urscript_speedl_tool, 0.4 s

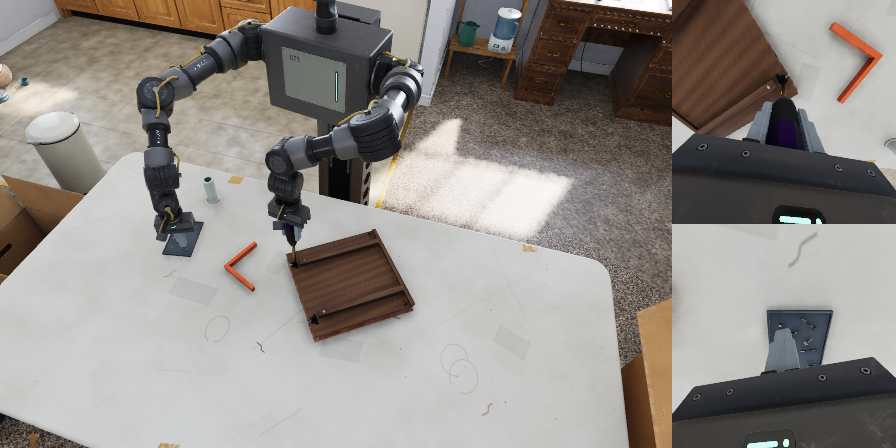R -486 1124 872, 0 100 0, -99 0 -13, 0. L -120 993 804, 0 100 0, -89 0 45, 34. Base. Camera 1166, 1 76 65, 100 -1 0

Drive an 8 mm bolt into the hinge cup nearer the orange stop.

speedl(in_tool([0.000, 0.000, 0.000, 0.00, 0.00, 0.00]), a=5) # right
rq_move(254) # right
speedl(in_tool([0.000, 0.000, 0.013, 0.00, 0.00, 0.00]), a=5) # left
rq_move(254) # left
set_base([0.000, 0.000, 0.000])
